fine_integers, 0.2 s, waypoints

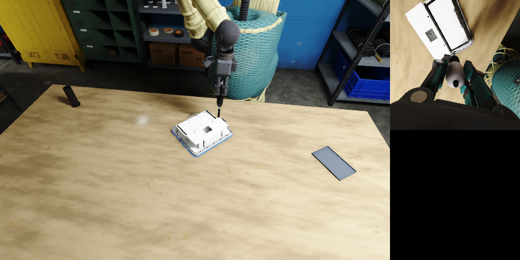R 515 102 208, 1 -1 -100, -93 -37 0, 32. Base. Camera 1216 382 750, -59 -34 -73, -50 87 -1
51469,10213,20845,26030,-17561,158,3240,0,0,0

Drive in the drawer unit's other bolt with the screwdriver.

51433,10203,20882,25963,-17529,116,2279,-1,1,-2
